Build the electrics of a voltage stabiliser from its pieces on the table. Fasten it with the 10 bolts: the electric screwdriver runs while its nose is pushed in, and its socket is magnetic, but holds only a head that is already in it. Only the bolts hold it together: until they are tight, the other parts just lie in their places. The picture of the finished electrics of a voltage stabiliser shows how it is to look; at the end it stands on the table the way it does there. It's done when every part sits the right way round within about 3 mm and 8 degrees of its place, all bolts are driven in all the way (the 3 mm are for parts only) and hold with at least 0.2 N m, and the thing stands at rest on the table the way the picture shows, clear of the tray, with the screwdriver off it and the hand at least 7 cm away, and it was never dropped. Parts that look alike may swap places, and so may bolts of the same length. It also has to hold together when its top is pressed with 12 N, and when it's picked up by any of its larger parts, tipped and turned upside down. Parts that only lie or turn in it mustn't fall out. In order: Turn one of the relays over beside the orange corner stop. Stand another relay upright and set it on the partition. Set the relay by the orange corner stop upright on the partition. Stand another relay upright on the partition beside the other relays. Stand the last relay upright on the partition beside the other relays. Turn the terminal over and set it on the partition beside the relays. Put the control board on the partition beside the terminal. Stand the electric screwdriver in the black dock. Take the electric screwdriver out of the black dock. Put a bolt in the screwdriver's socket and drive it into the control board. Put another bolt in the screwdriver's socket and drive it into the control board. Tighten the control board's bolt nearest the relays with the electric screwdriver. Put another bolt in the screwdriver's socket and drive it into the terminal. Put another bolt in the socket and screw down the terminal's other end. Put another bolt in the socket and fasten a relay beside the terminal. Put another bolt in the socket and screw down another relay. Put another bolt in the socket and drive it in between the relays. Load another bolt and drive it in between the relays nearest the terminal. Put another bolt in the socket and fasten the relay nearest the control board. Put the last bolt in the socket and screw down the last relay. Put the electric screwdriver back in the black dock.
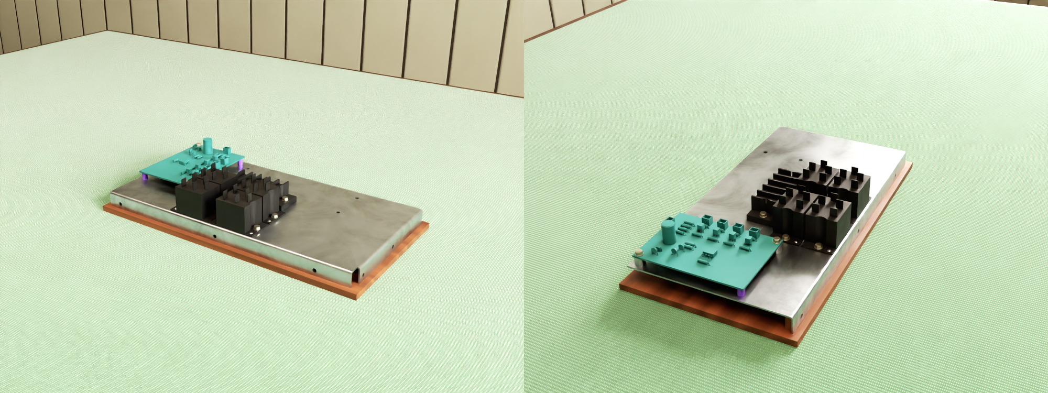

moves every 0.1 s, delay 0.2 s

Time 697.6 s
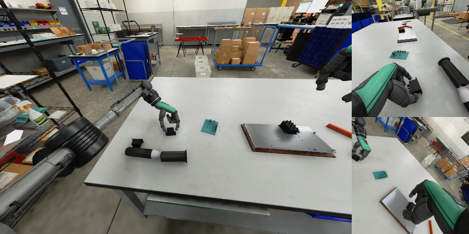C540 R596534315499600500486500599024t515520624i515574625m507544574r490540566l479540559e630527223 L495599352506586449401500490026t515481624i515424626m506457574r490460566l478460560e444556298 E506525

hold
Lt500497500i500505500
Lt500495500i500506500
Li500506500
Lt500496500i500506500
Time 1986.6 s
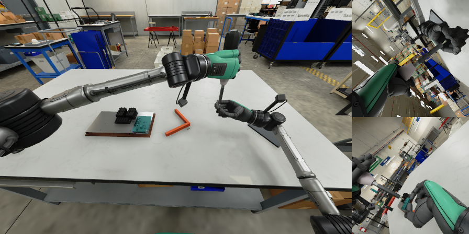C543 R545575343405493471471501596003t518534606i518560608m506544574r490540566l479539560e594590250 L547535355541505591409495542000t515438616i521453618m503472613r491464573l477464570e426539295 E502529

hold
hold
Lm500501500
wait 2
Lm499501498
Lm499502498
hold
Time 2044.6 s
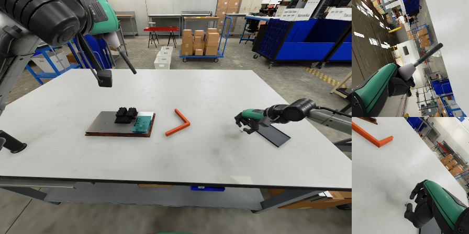C543 R580604342499600502456498590004t518533607i518561608m507544574r490540566l479539559e627541245 L450512350433529569433519428000t515438616i521453618m504472613r491464572l477464570e401549279 E502529

R500499499500481500500
R500500499500481500500
R500500500500480500500
R501499500500480500500
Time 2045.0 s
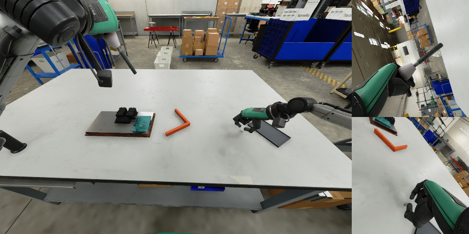C543 R580604342498600501433498574004t518533607i518561608m507544574r490540566l479539559e626542247 L450512350433529569433519428000t515438616i521453618m504472613r491464572l477464570e401549279 E502529

R500499500500481500500
R500499500500481500500e493501513
R500499500500480500500
R501499500500480500500
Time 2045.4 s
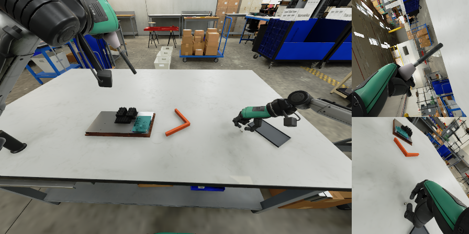C543 R581604342498600501415498552004t518533607i518561608m507544574r490540566l479539559e624544252 L450512350433529569433519428000t515438616i521453618m504472613r491464572l477464570e401549279 E502529

R501500500500481500500
R500499500500481500500
R499498501500481500500
R499496503500486500500
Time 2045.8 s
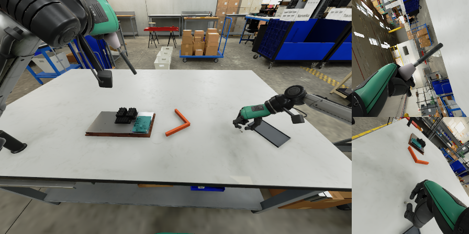C543 R581604342497600500403498526004t518533607i518561608m507544574r490540566l479539559e620545258 L450512350433529569433519428000t515438616i521453618m504472613r491464572l477464570e401549279 E502529

R499494505500492499500
R500494504
hold
R500499500500500500500
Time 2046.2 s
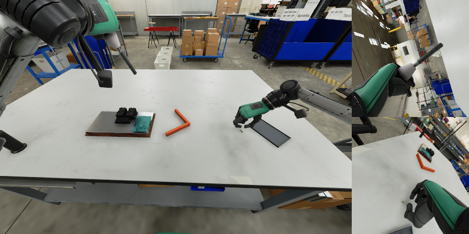C543 R581603343497600499400497506004t518533607i518561608m507544574r490540566l479539559e616546264 L450512350433529569433519428000t515438616i521453618m504472613r491464572l477464570e401549279 E502529

hold
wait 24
R500500499
R500505497500501500500 Lm500501500
R499510495500503500500
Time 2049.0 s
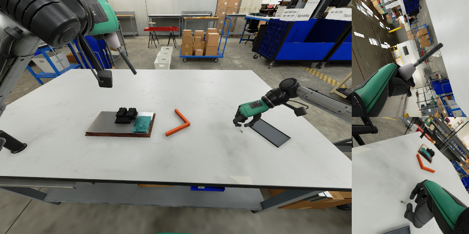C543 R581602344498600499400498505004t518533607i518561608m507544574r490540566l479539559e615546265 L450512350433529569433519428000t515438616i521453618m504472613r491464572l477464570e401549279 E502529

R499512494
R500511495500502500500
R500508498
R500506499 Lm499501498
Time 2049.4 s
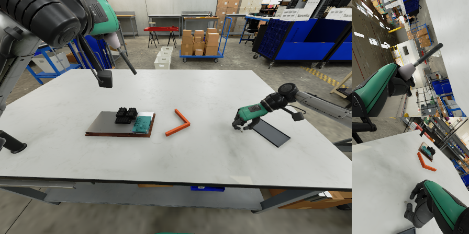C543 R580607342498600499400498508004t518533607i518561608m507544574r490540566l479539559e616547263 L450512350433529569433519428000t515438616i521453618m504471614r491464572l477464570e401549279 E502529

R500503500
hold
Lm500501500
hold
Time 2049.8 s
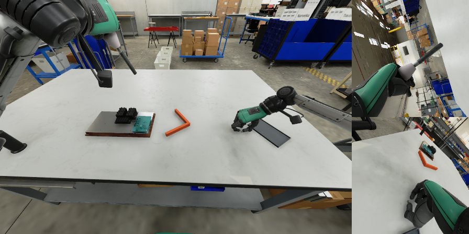C543 R580609342498600499400498509004t518534607i518561608m507544574r490540566l479539559e616548263 L450512350433529569433519428000t515438616i521453618m504471613r491464572l477464570e401549279 E502529

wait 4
Lm499501498
R499500500
R499501500
Lm500501500
Rt500505500i500495500
hold
Ri500495500
Ri501495500
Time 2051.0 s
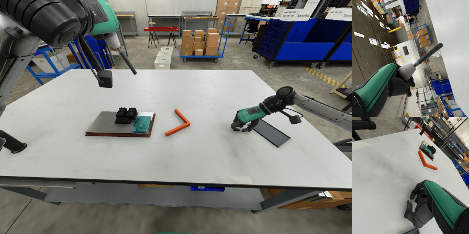C543 R580609342498600499400498509003t518534606i518560608m507544574r490540566l479539559e616548263 L450512350433529569433519428000t515438616i521453618m503471613r491464572l477464570e401549279 E502529

hold
Rt500501500i501496500
Rt500503500
Rt500499500i499500500e499512497
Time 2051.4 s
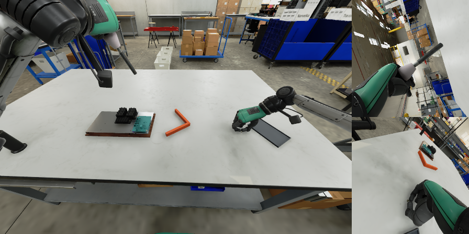C543 R580609342498600499400498509000t518539606i519553608m507544574r490540566l479539559e616548263 L450512350433529569433519428000t515438616i521453618m503471613r491464572l477464570e401549279 E502529

Rt500501498i500498498m500500499r500500499l500500499
Ri500498498m500500497r500500497l500500497
Rt500502499 Lm500502498
R500499499i500498500m500500497r500500497
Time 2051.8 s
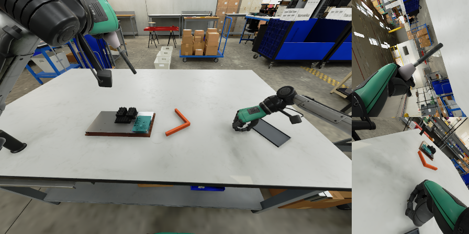C543 R580609342498600499400498509000t518539606i519552608m507544574r490540566l479539559e616551263 L450512350433529569433519428000t515438616i521453618m503471613r491464572l477464570e401549279 E502529

R500496499m500500497r500501498l500500499
R500494500t500501500i500499500 Lm499501499
R500494500m500500499
Rm500500501
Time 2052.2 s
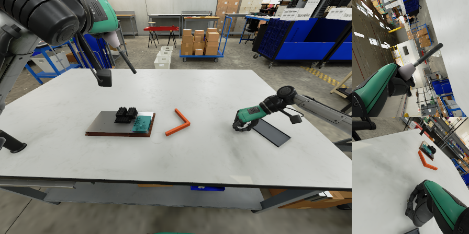C543 R580609342498600499400498509000t518539606i519552607m507544570r490540562l479540556e616551262 L450511350433529569433519428000t515438616i521453618m504472613r491464572l477464570e401548279 E502529

hold
Rr500500501
Ri500499499
hold
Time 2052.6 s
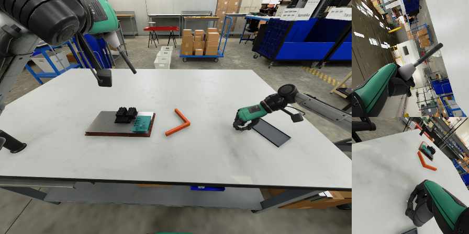C543 R580607342498600499400498509000t518539606i519552608m507544570r490541562l479540556e616550262 L450511350433529569433519428000t515438616i521453618m503472613r491464572l477464570e401548279 E502529

Rl500500501
hold
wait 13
R500497500
R500487500
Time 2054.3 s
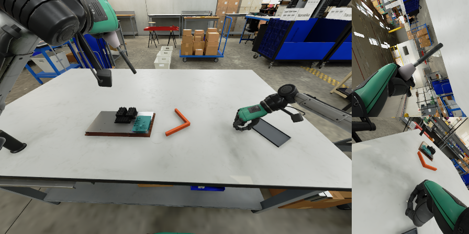C543 R580607342498600499400498509000t518539606i519552608m507544570r490541563l479540557e616550262 L450511350433529569433519428000t515438616i521453618m503472613r491464572l477464570e401548279 E502529

R500477501499501500500i500498499
R497475502494505501500
R494480502488509501500
R492485503485511502500
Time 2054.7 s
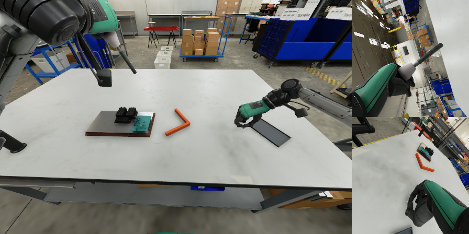C543 R580601342498600498401498510000t518539606i519552608m507544570r490541563l479540557e617549262 L450511350433529569433519428000t515438616i521453618m503472613r491464572l477464570e401548279 E502529

R490488503484511503500
R489489502485511504500
R490490502485511504500 Lt511487492
R491491502485511504500
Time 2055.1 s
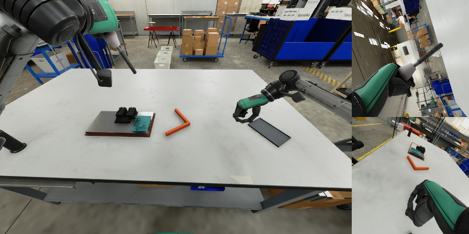C543 R576595343492597477403498526000t518539606i519552608m507544570r490541563l479540557e613547268 L450511350433529569433519428000t515438616i521453618m503472613r491464572l477464570e401548279 E502529

R490493502485511505500
R490493502486511506500
R491494502486511506500
R492494502487511507500e493499506
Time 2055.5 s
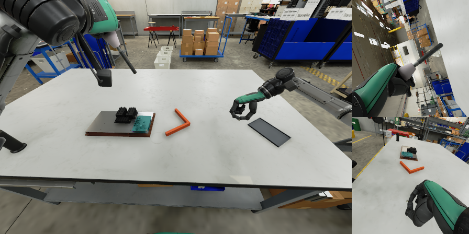C543 R571591343480589459409499541000t518539606i519552608m507544570r490541563l479540557e608547273 L450511350433529569433519428000t515438616i521453618m503472613r491464572l477464570e401548279 E502529

R491494501487511508500 L502499499
R492493501487511508500 L508501499
R492495500487511509500 L517505499
R492495501487511509500 L527508499
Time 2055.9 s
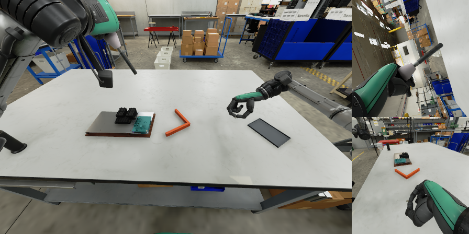C543 R567588344464577447417499556000t518539606i519552608m507544570r490541563l479540557e605548275 L451512350433529569433519428000t515438616i521453618m503472613r491464572l477464570e401549280 E502529

R492495500488511510500 L535511499
R492494500489511511500 L542513498
R493494500489511511500 L546514498e532500519
R492494500489511511500 L548514498
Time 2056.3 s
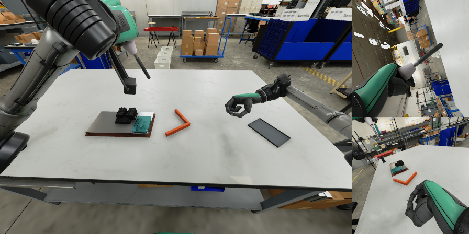C543 R563586344448563442426500567000t518539606i519552608m507544570r490541563l479540557e605551275 L461516350433529569433519428000t515438616i521453618m503472613r491464572l477464570e408550284 E502529

R492495500489511512500 L547516497m500501500
R491495499490511512500 L547516497
R490495499491511512500e507519484 L547515498
R490495499491512513500e505523482 L548515498
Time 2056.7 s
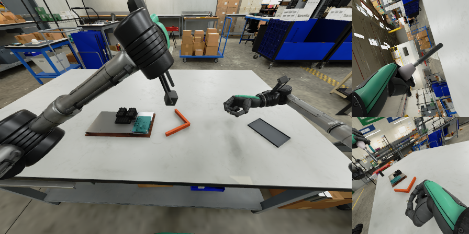C543 R558582344428541444439500579000t518539606i519552608m507544570r490541563l479540557e607555271 L483523349433529569434519428000t515438617i521453618m503471613r491464572l477464570e423550292 E502529

R490496499491512514500e503525481 L548516498m500501498
R489494499492511514500e501525480 L547514499
R488495498493511514500e500527479 L545514499
R486494496494511514500e498528476 L540514499m499500500
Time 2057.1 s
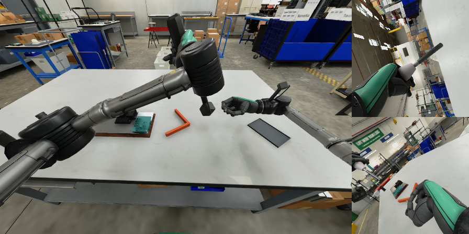C543 R554580345413519454453501588000t518539606i519552608m507544570r490541563l479540557e609564264 L503530349433529568434518427000t515438616i521453618m504472613r491464572l477464570e439551295 E502529

R485494494494511514500e496528475 L534515499500501499500
R485494494496508511500e494524479 L526517499
R486496495497505507500 L518518499
R491497497499503504500e495510493 L511517500
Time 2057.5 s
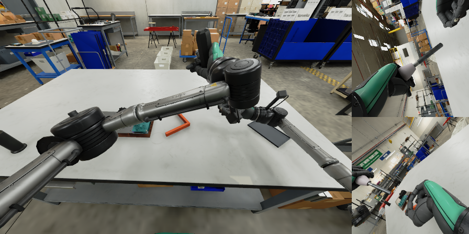C543 R547576344406498467467501594000t518539606i519552608m507544570r490541563l479540557e608575255 L519537349433529569434519427000t515438616i521453618m503471613r491464572l477464570e453551296 E502529

L506513501
R499499499 L502507500
hold
R499499499 Lm500501500
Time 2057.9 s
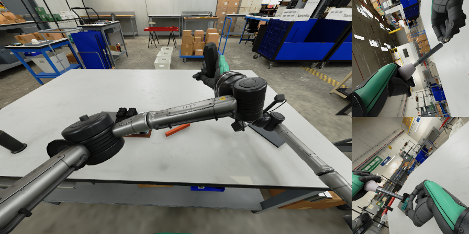C543 R545575343405493471471500596000t518539606i519552608m507544570r490541563l479540557e606580251 L523544349433529569433519428000t515438616i521453618m503471613r491464572l477464570e458554294 E502529

hold
L500499499
Lm500501499
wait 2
Rt500501500m499500501
Rt500505498i501495497m499500500
Rt501510495i502490494m500500498r500500498l500501498
